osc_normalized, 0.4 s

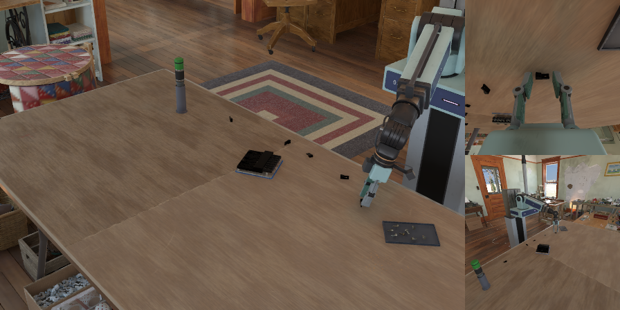R 519 115 28, 18 -19 -97, 73 69 0, 38. Base. Camera 1781 977 1040, -56 -66 -50, -76 65 -1

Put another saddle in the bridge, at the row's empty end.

[-0.003, 0.001, -0.049, 0.000, 0.000, 0.000, 0.22, 0.000, 0.000, 0.000]
